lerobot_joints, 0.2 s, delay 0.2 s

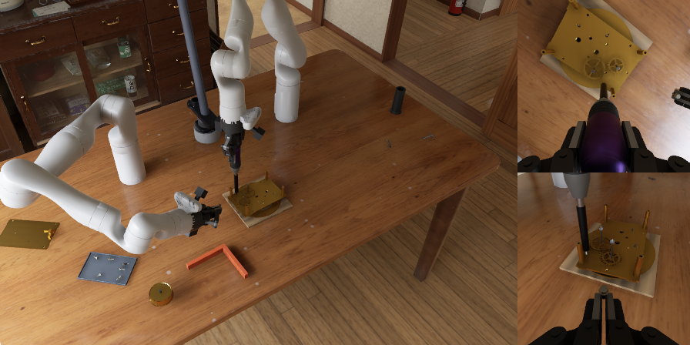R joints -51 82 -68 98 16 58 100, 431 -196 87, -30 82 -49, 94 34 0, 3. L joints 67 31 21 85 -12 66 -80, 352 -75 209, 0 0 -100, 59 -81 0, 33. Camera 1343 -610 1194, -61 39 -69, 53 85 0
{"right_j1.pos": -50.6, "right_j2.pos": 81.8, "right_j3.pos": -68.4, "right_j4.pos": 98.3, "right_j5.pos": 16.1, "right_j6.pos": 58.1, "right_j7.pos": 99.8, "right_grip.pos": 3, "left_j1.pos": 67.3, "left_j2.pos": 31.0, "left_j3.pos": 21.4, "left_j4.pos": 84.8, "left_j5.pos": -11.9, "left_j6.pos": 66.2, "left_j7.pos": -80.1, "left_grip.pos": 39}

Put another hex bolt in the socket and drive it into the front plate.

{"right_j1.pos": -50.6, "right_j2.pos": 81.8, "right_j3.pos": -68.4, "right_j4.pos": 98.3, "right_j5.pos": 16.1, "right_j6.pos": 58.1, "right_j7.pos": 99.8, "right_grip.pos": 0, "left_j1.pos": 67.4, "left_j2.pos": 30.7, "left_j3.pos": 21.4, "left_j4.pos": 85.3, "left_j5.pos": -11.8, "left_j6.pos": 66.1, "left_j7.pos": -80.1, "left_grip.pos": 0}
